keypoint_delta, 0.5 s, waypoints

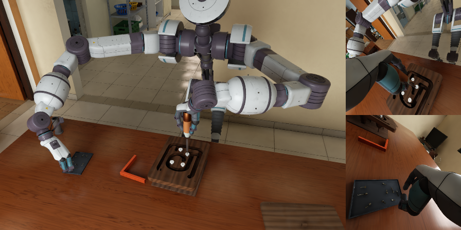R -519 941 951, 0 100 0, 69 0 -73, 5, tips 24 40 133, 27 76 135, 8 55 92. L 53 721 959, 1 100 -1, 62 -2 -79, 24, tips 21 -37 153, 34 -81 154, 9 -83 154. Base. Camera 971, -1 56 83, 100 2 0

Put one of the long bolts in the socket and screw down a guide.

R500500500t500500500i500500500m500500500 L500504501490501511509501487t503475492i498512497m500513495 B500500500
